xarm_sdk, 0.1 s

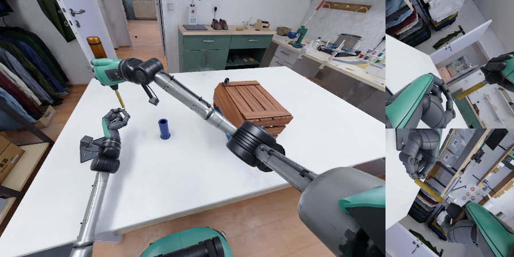R 681 152 1031, 96 26 -13, -28 95 -16, 0, tips 35 63 103, 20 37 68, 6 35 68, -9 32 64, -22 30 62. L 624 136 893, 70 -69 19, -70 -71 0, 0, tips 17 -39 106, 20 -51 108, 7 -44 64, -10 -42 58, -21 -41 52. Base. Head -14 37. Camera 163 -20 1243, 65 -19 -74, -23 -97 4
right.set_servo_cartesian([681.1, 151.6, 1031.3, -129.3, 78.3, -113.7])
right.set_gripper_position(0)
right.move_thumb(34.8, 63.3, 102.8)
right.move_index(19.8, 37.0, 68.2)
right.move_middle(5.5, 35.4, 68.3)
right.move_ring(-9.0, 32.0, 64.2)
right.move_little(-21.6, 30.5, 61.7)
left.set_servo_cartesian([623.8, 135.9, 892.8, 0.5, -78.9, 134.9])
left.set_gripper_position(0)
left.move_thumb(17.1, -39.3, 106.0)
left.move_index(19.7, -51.3, 108.1)
left.move_middle(6.8, -44.4, 64.4)
left.move_ring(-9.7, -41.7, 57.7)
left.move_little(-21.4, -41.1, 52.3)
base.move(0.0, 0.0, 0.0)
head.move(-13.7, 37.4)

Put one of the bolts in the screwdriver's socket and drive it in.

right.set_servo_cartesian([680.7, 151.2, 1032.3, -130.6, 78.2, -115.0])
right.move_thumb(34.1, 64.9, 102.2)
right.move_index(20.8, 45.0, 55.2)
right.move_middle(5.1, 45.6, 58.6)
right.move_ring(-10.3, 43.0, 52.3)
right.move_little(-22.2, 41.3, 47.6)
left.set_servo_cartesian([624.2, 134.8, 895.1, -0.2, -78.8, 135.4])
left.move_thumb(17.4, -43.2, 103.8)
left.move_index(19.3, -47.9, 106.4)
left.move_middle(6.7, -44.2, 65.1)
left.move_ring(-9.8, -41.9, 57.6)
left.move_little(-21.1, -41.1, 52.3)
